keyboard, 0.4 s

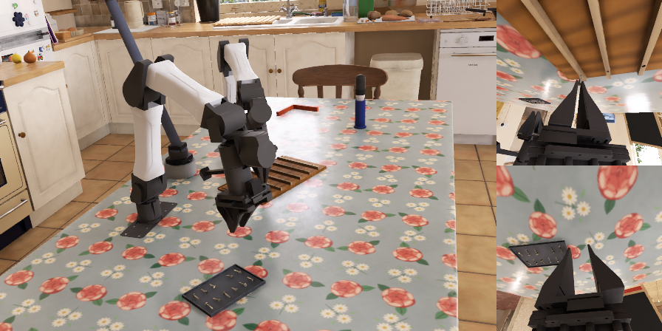R -68 552 996, 14 98 -13, 67 0 74, 30. L 0 586 1292, 11 87 -49, 97 0 23, 6. Camera 1389, -3 38 92, 100 7 0

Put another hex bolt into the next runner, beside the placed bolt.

R> a29 f13 s71 i4 e2 j5 x1 L> x3
